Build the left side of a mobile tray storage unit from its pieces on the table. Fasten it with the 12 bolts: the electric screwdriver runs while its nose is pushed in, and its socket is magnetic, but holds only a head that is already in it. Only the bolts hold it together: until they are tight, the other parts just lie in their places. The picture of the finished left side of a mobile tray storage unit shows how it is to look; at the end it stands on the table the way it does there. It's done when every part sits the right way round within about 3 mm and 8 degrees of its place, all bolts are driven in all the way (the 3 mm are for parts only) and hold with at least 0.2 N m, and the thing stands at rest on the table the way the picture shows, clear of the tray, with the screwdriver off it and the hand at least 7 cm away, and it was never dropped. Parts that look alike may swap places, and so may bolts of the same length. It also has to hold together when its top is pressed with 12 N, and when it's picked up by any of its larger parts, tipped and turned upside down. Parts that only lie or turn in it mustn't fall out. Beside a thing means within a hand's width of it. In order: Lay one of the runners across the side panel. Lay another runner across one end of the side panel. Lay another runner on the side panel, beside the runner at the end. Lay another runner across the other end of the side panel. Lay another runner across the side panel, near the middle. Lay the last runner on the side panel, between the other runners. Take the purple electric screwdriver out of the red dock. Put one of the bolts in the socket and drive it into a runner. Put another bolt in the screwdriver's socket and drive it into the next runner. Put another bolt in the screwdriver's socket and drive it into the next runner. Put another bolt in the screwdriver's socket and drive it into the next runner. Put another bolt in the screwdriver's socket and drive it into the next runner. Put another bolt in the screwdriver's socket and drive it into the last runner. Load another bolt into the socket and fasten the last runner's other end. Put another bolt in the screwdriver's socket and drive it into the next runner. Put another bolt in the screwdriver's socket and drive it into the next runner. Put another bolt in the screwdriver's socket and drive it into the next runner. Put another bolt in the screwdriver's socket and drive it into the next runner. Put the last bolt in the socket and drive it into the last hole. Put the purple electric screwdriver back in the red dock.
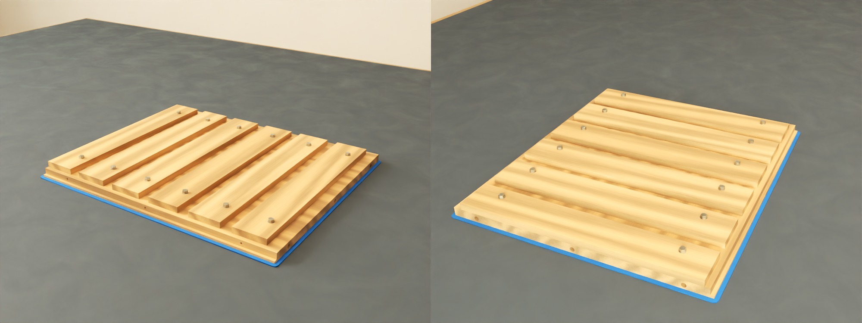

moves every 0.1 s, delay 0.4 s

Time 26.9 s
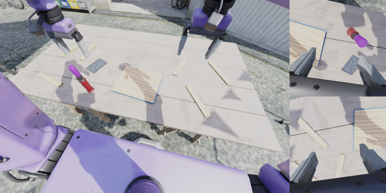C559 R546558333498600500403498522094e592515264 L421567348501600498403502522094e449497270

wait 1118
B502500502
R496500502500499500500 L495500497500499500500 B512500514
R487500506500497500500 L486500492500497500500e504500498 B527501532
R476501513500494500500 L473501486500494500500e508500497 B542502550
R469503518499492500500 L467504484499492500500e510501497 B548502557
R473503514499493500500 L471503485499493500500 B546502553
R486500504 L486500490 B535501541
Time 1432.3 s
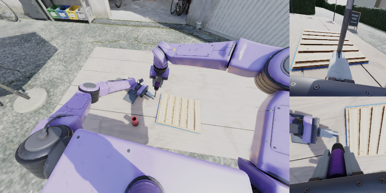C559 R517616340502600500599498485030e576534287 L517655339584511447447500415001e428600316

hold
hold
hold
hold
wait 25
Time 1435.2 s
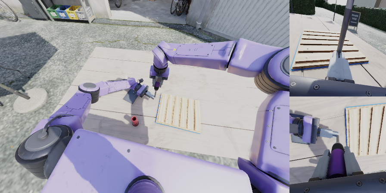C559 R517616340502600500599498485030e576534287 L517655339584511447447500415001e428600316

L500500499500500500519
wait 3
R500497499 L498499501
R501490498 L492499505
R506484494 L485499510501497502500
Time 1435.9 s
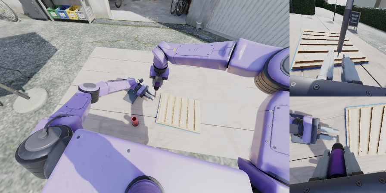C559 R517616340502600500599498485030e576534287 L517655339584511447447500415020e428600316

R518488483 L480502513505490509500
R531498471 L478505514509483518500
R542507461 L476508514512477525500
R548512456 L475509514512473530489
R549513454 L474510514510472532500
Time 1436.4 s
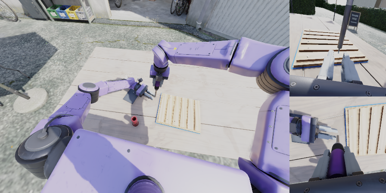C560 R518613339502600500599498485030e579532285 L514655341585512448448500415020e425599316

R549514454e545496464 L474510514508471533500
R549514454 L474510513505471534500
R550515454 L473509512502471534500
R550515454 L471508511499471534500
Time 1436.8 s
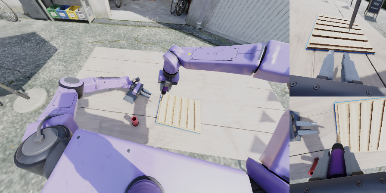C559 R531616327502600501599498485030e595530276 L507657345587542474472500404009e407583315

R548514455 L468508512496470534500
R543512459 L465508512493470535500
R535510465 L464507512491470535500
R525507475 L465505510489471533500
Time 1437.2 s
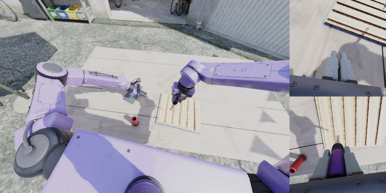C559 R547620312502600501599498485030e610530262 L499661349568573503504500400009e412559319

R516505483 L469503508487472531500e592481483
L474502505486475526500
R503501497 L480502503487479521500
L486502501490485515500
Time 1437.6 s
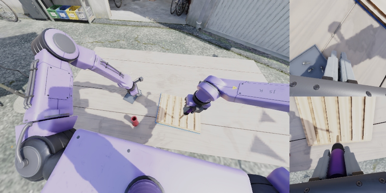C559 R561625299502600501599499485030e619533248 L487663352533594513537499407009e443537319

L492502499493491510500
L497501499496495505500
hold
hold
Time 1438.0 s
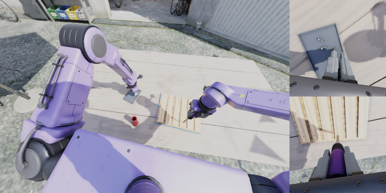C559 R564626296502600500599498485030e621534246 L479664354502600503562501421009e462537315

hold
hold
hold
hold
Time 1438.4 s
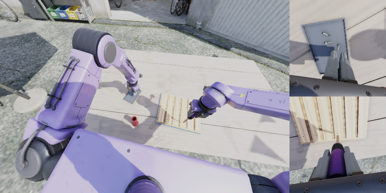C559 R564626296502600500599498485030e621534246 L477664354496600498567502426009e464539314

hold
hold
hold
hold
hold
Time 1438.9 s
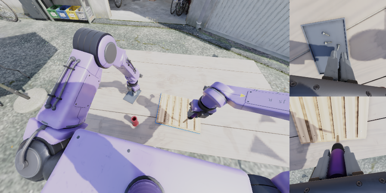C559 R564626296502600500599498485030e621534246 L477665354496600498567501425009e465539314

hold
hold
hold
hold
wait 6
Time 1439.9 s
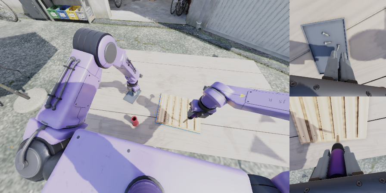C559 R564626296502600500599498485030e621534246 L477665354496600498567501425009e465539314

hold
hold
hold
hold
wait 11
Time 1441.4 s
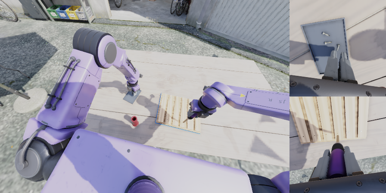C559 R564626296502600500599498485030e621534246 L477665354496600498567501425009e465539314

hold
hold
hold
hold
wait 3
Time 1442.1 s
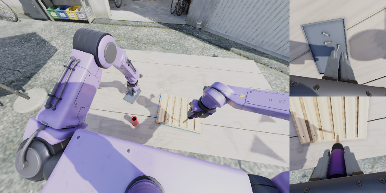C559 R564626296502600500599498485030e621534246 L477665354496600498567501425009e465539314

hold
hold
hold
hold
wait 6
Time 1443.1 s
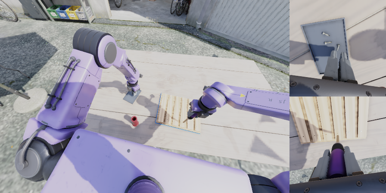C559 R564626296502600500599498485030e621534246 L477665354496600498567501425009e465539314

hold
hold
hold
hold
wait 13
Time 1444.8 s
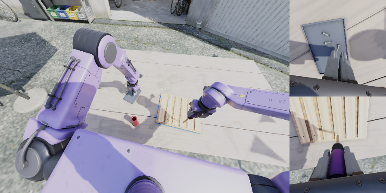C559 R564626296502600500599498485030e621534246 L477665354496600498567501425009e465539314

hold
hold
hold
hold
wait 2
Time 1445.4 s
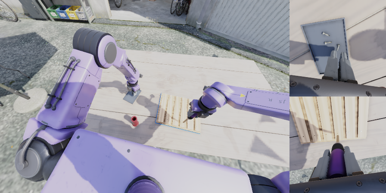C559 R564626296502600500599498485030e621534246 L477665354496600498567501425009e465539314

hold
hold
hold
hold
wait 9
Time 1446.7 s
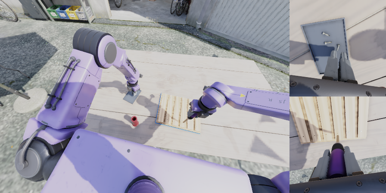C559 R564626296502600500599498485030e621534246 L477665354496600498567501425009e465539314

hold
hold
hold
hold
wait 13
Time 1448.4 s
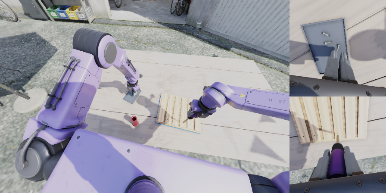C559 R564626296502600500599498485030e621534246 L477665354496600498567501425009e465539314

hold
hold
hold
hold
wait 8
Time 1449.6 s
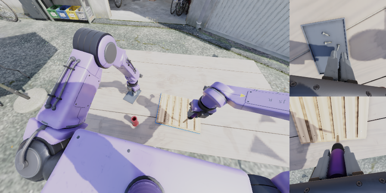C559 R564626296502600500599498485030e621534246 L477665354496600498567501425009e465539314

hold
hold
hold
hold
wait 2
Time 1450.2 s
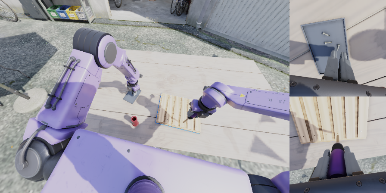C559 R564626296502600500599498485030e621534246 L477665354496600498567501425009e465539314

hold
hold
hold
hold
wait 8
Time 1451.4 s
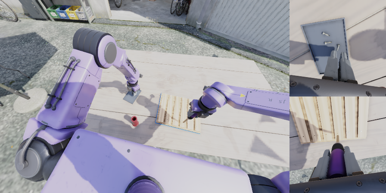C559 R564626296502600500599498485030e621534246 L477665354496600498567501425009e465539314

hold
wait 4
R500500500 L500501500500501500500
R500502500 L499504500
R500505501 L499510500500503500500
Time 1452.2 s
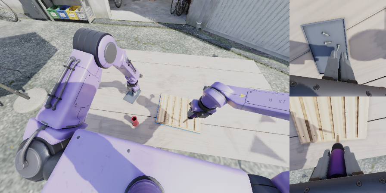C559 R564626296502600500599498485030e621534246 L477665354496600498567501425009e465539314

R500509502 L498515500500503500500
R500511503 L499516501500504500500
R500510503 L499514501
R500507502 L500510500
R500506500 L500507500
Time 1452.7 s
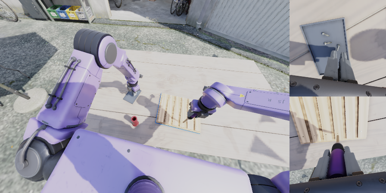C559 R564627296502600500599498485030e621535247 L477666354496600498565501424009e465541315

R500504499 L500505499
R500505499 L500503500
R500505500
L500501501
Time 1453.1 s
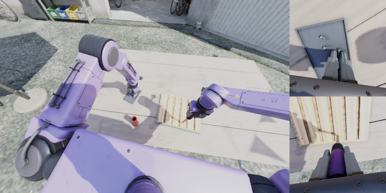C560 R564631297502600500599498485030e620535249 L477671354496600498563501422009e465544316

hold
hold
hold
hold
